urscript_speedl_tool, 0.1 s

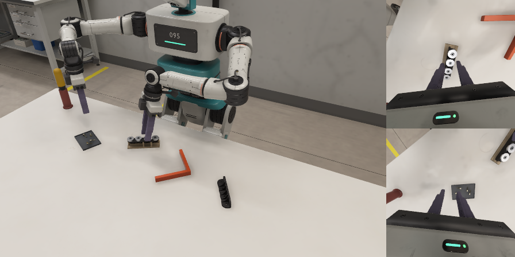R -468 677 1091, 0 100 0, 39 0 -92, 38. L -203 742 983, -22 97 -9, 39 0 -92, 38. Base. Camera 799, -1 59 81, 100 2 0

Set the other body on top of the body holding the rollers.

speedl(in_tool([0.000, 0.000, 0.000, 0.00, 0.00, 0.00]), a=5) # right
rq_move(179) # right
speedl(in_tool([0.043, 0.148, -0.110, -0.06, 0.10, -0.44]), a=5) # left
rq_move(179) # left
set_base([0.000, 0.000, 0.00])
